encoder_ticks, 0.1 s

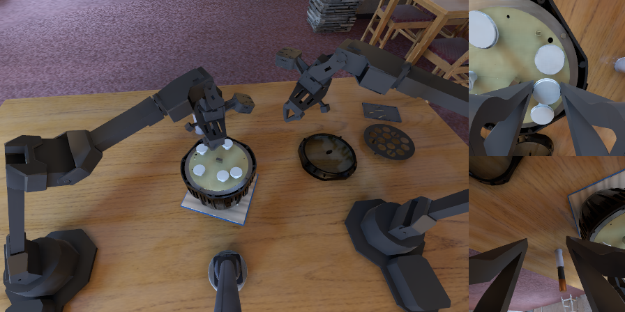R joints 44 -9 97 0 72 -1, 332 -206 254, 25 24 -94, -71 71 -1, 45. L joints 62 35 46 0 99 -16, 304 14 189, 1 -1 -100, 98 22 0, 31. Head -6 54. Camera -87 -8 659, 59 -6 -81, -10 -99 0
2551,1940,3154,2047,2868,2040,45,2753,2441,2567,2047,3177,1871,31,1980,2662

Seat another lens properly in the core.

2551,1940,3154,2047,2868,2040,45,2752,2442,2556,2047,3184,1871,29,1980,2662
